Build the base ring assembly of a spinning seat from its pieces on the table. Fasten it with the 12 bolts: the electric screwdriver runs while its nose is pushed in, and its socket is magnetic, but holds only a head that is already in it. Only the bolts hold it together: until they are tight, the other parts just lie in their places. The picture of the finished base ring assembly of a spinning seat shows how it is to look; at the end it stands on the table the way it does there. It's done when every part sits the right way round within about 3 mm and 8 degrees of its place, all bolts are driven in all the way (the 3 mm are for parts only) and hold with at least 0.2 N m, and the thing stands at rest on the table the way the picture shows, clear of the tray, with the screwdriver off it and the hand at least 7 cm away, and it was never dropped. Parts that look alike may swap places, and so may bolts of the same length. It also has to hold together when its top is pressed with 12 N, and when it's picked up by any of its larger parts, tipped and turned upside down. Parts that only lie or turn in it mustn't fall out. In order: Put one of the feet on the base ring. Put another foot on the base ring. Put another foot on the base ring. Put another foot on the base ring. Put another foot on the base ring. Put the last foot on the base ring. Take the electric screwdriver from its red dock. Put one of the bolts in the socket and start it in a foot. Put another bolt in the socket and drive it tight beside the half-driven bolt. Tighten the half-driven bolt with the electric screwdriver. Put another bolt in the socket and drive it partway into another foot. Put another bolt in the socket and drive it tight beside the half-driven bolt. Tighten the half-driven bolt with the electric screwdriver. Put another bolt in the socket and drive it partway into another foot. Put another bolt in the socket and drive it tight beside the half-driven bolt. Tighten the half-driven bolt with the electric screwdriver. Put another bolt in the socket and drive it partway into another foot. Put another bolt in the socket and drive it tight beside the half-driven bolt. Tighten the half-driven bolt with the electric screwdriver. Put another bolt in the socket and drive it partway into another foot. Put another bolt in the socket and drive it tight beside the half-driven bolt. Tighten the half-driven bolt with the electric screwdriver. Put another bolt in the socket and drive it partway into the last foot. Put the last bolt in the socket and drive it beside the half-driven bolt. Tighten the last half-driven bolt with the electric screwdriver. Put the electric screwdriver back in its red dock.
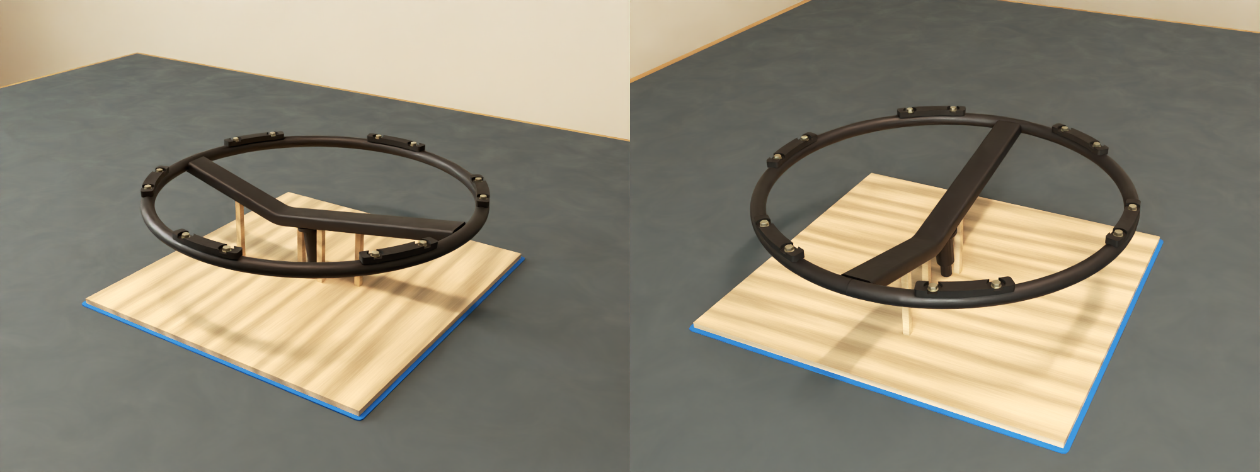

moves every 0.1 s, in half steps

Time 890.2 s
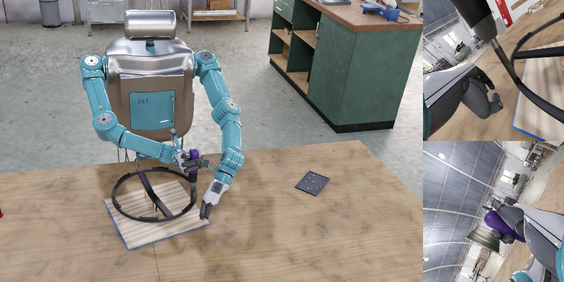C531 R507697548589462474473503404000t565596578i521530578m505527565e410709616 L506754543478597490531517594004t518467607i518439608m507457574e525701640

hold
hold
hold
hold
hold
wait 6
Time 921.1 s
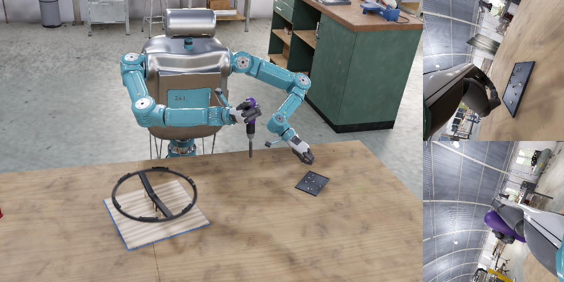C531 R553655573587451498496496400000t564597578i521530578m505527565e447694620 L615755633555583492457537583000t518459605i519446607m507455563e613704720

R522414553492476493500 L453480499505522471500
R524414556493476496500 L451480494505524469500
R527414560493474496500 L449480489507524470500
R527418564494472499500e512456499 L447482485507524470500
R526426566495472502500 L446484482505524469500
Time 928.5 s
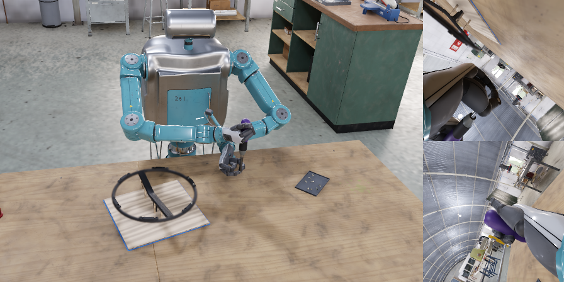C531 R552689596590461522525502403000t565596578i521530578m505527565e435712623 L541739591569497427572488568000t519459606i519446608m507455563e586725679

R497486501
R499486502
R500486500
R500488500
hold
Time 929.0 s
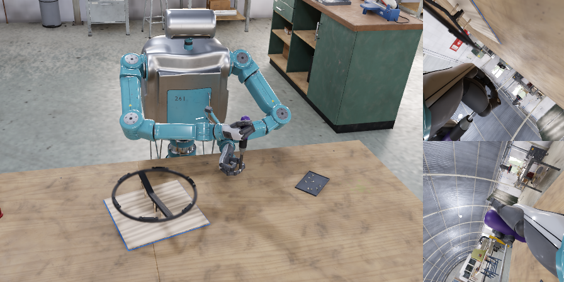C531 R552686596589461522525503403000t565596578i521530578m505527564e434710623 L541739591569497427572488568000t518459606i519446608m507455563e586725679

hold
R500498500
L499502502
hold
hold
L500500500498508499500e514488503
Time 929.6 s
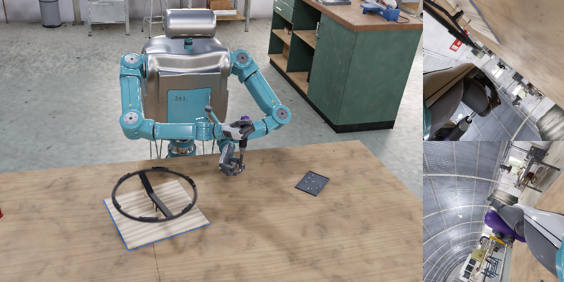C531 R552685596589460522525502403000t565596578i521530578m505527564e434710623 L541739591569497427572488568000t518459606i519446608m507455563e586725679

R503502499 L502500501498522499500
L502498501498532499500
R503504499 L502498501498536499500
L502500501496536498500
L503500499496536500500
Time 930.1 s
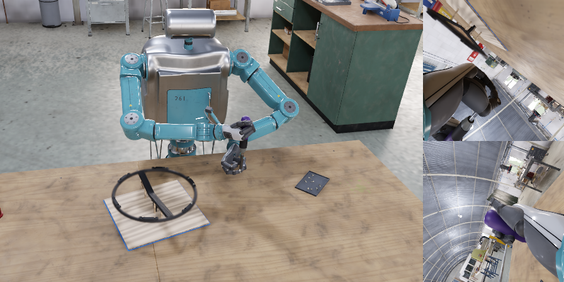C531 R552686595589460522525502403000t565596578i521530578m505527564e435711623 L540739591547494412587488547000t518459606i519446608m507455563e596719685

R500500500 L503500499497536501500
R500502500 L503500499498536499500
R500502500 L502500501499528497500
L502502501e511490506
hold
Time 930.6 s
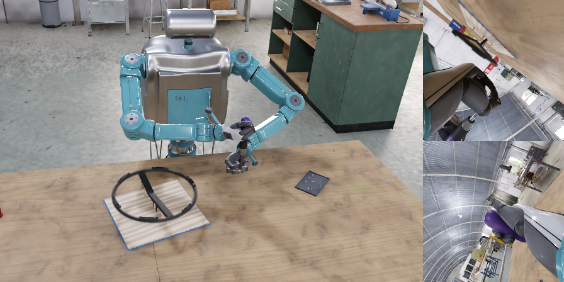C531 R552687596589460522525503403000t565596578i521530578m505527564e435711623 L540739591523493403596488524000t518459606i519446608m507455563e602714690

hold
hold
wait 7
R500500500
R498502499
R497508501
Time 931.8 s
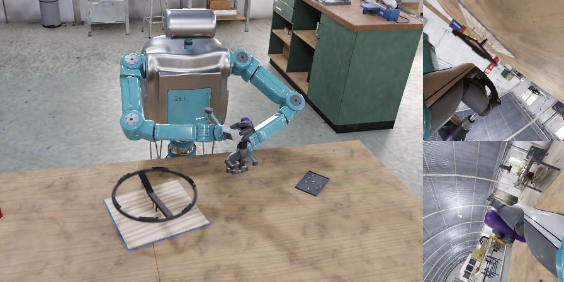C531 R552687595589460522525502403000t565596578i521530578m505527564e435711623 L540739591523493403596488524000t518459606i519446608m507455563e602714690

R499512502
R502514501e501502503
R503514499
R503516499 L500496500
R502518501 Lt500498499m500500501
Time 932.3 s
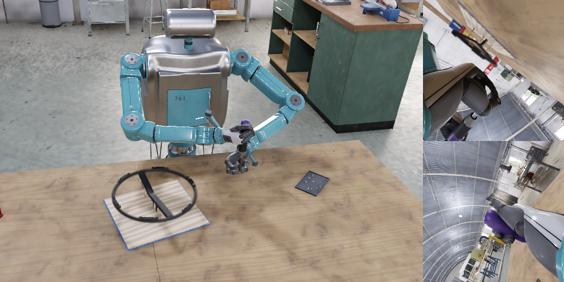C531 R552690595589461522525502403000t565596578i521530578m505527564e435713624 L540740591523493403596487524000t518459606i519447608m507455563e602714690

hold
R500500500 Lm500500502
R497492501 Lt499496498m500500501
R496488500
R496486500 Lm500500499
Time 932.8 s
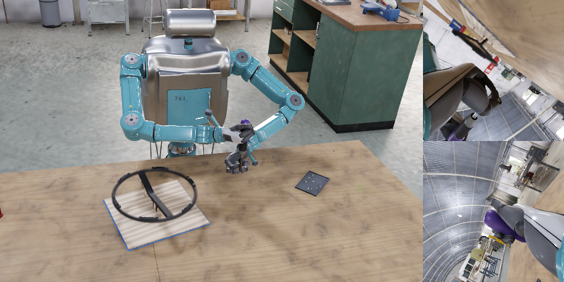C531 R552689595589461522525503403000t565596578i521530578m505527565e435712624 L540739590523492403596488524000t519459606i519447607m507455564e602714690

R497484501
R499484502 Lt499498499
R502484501 Lt500498499m500500501
R501488498
hold
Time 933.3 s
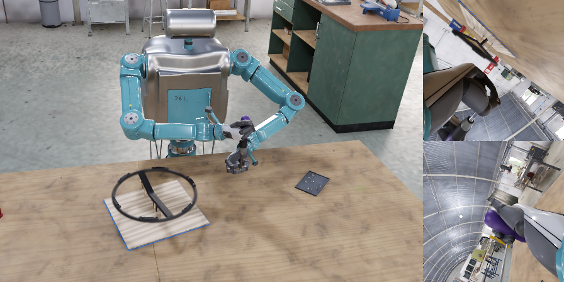C531 R552686595589460522525502403000t565596578i521530578m505527564e435710623 L540739591523493403596488524000t518459606i519448607m507455564e602714690

R500498500501500503500 L499502502t500497498
L500500500
Lm500500499
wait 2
Lm500499499
hold
R500500500
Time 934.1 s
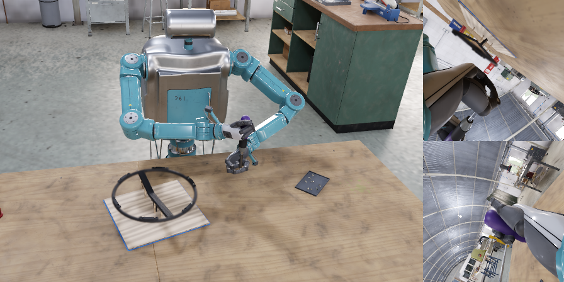C531 R552686595589461522525503403000t565596578i521530578m505527564e434710623 L540739591523493403596488524000t518458606i519448607m507455563e602714690

R500500500498500499500
hold
hold
hold
hold
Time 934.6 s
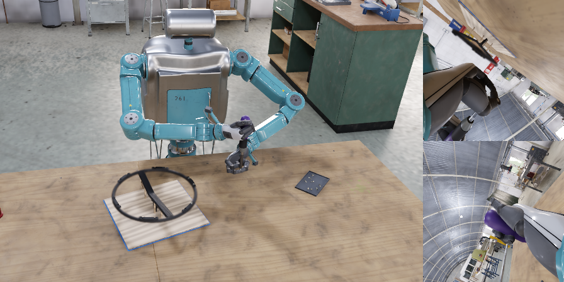C531 R552686595589460522525502403000t565596578i521530578m505527564e435711623 L540739591523493403596488524000t518458606i519448607m507454563e602714690

hold
hold
hold
hold
hold
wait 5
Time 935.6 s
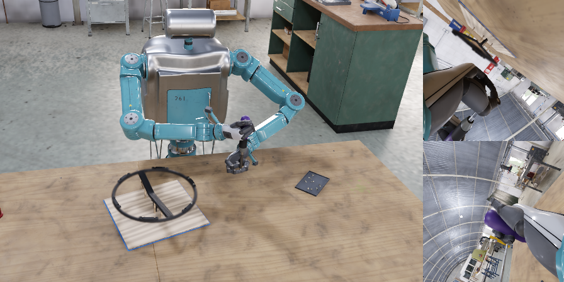C531 R552686596589460522525502403000t565596578i521530578m505527564e435711623 L540739591523493403596488524000t518458606i519448607m507454563e602714690

hold
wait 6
L499502502
L498506504
L499510511
L498510521
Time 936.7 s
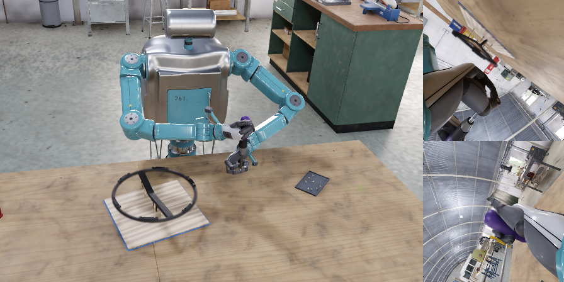C531 R552686595589460522525502403000t565596578i521530578m505527564e435711623 L540740592523493403596488524000t518458606i519448607m507454563e602715691

L495508531502500501500
L492506539504498505500
L494498540510496507500
L496492537516496513500
L501488528522494519500
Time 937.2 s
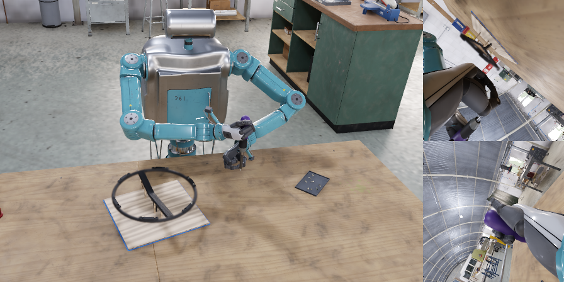C531 R552686596589460522525502403000t565596578i521530578m505527564e435711623 L538741601525501403596492525000t518458606i519448607m507454563e604714695

L505488521526494523500
L507486517528492524500
L505484516528492524500
L505484516528492524500e515464497
L508484515530492525500
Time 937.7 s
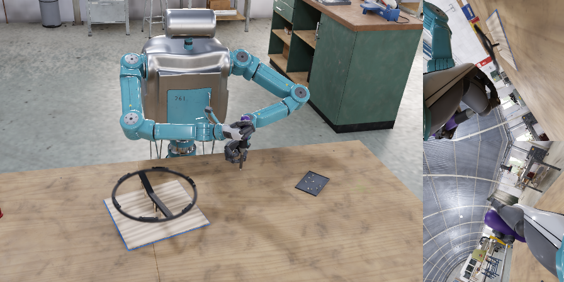C531 R552686596589460522525502403000t565596578i521530578m505527564e435711623 L540739606528531409595506532000t518458606i519448607m507454563e608707696

L508486515530492525500
L508486515530492525500
L508486515528492524500
L509484514528492524500
L509484514530492525500
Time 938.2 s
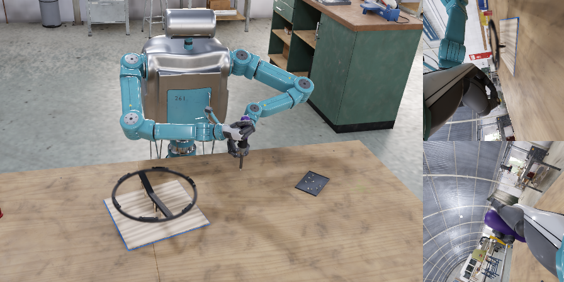C531 R552686596589460522525502403000t565596578i521530578m505527564e435711623 L542736611524559423589518542000t518458606i519448607m507454563e611698697

L509484514529494527500
L510486515530494525500
L510488515530492525500
L510488515530492525500
L509488512528492524500
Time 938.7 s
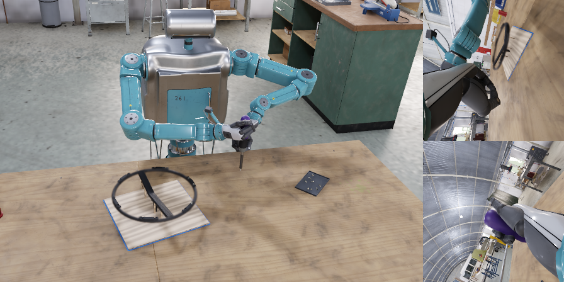C531 R552686596589460522525502403000t565596578i521530578m505527564e435711623 L544733616512582444581525553000t518458606i519448607m507454563e614690700

L509488512528492524500
L509488514530492525500
L510488515530492525500
L509488514530492525500
L509488514526494523500
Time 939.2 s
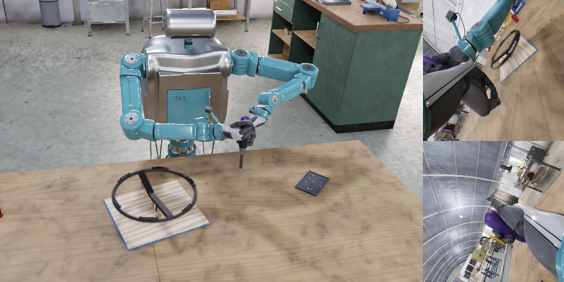C531 R552686596589460522525502403000t565596578i521530578m505527564e435711623 L545730620494594467570527566000t518458606i519448607m507454563e615684703

L509490512524494520500
L507494508519496515500
L504494505512498511500
L502496501506498506500e502492501
hold
